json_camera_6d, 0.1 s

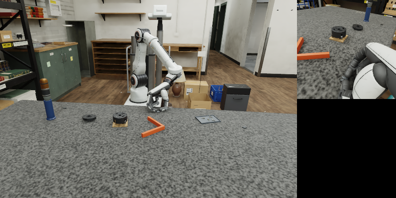R 56 79 1135, 5 99 -16, -99 2 -17, 1, tips 25 50 154, 26 79 157, 9 64 89, -14 59 80, -31 59 72. Base. Camera 487, 1 -93 -36
{"arm": {"position": [0.056, 0.079, 1.135], "rotation": [0.160, -0.168, -0.973, -0.986, 0.020, -0.165], "gripper": 0.001, "thumb": [0.025, 0.050, 0.154], "index": [0.026, 0.079, 0.157], "middle": [0.009, 0.064, 0.089], "ring": [-0.014, 0.059, 0.080], "little": [-0.031, 0.059, 0.072]}, "base": [0.000, 0.000, 0.000]}

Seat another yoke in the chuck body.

{"arm": {"position": [0.056, 0.078, 1.134], "rotation": [0.160, -0.168, -0.973, -0.986, 0.020, -0.166], "gripper": 0.000, "thumb": [0.025, 0.057, 0.152], "index": [0.027, 0.073, 0.154], "middle": [0.009, 0.064, 0.089], "ring": [-0.015, 0.061, 0.080], "little": [-0.030, 0.059, 0.072]}, "base": [0.000, 0.000, 0.000]}
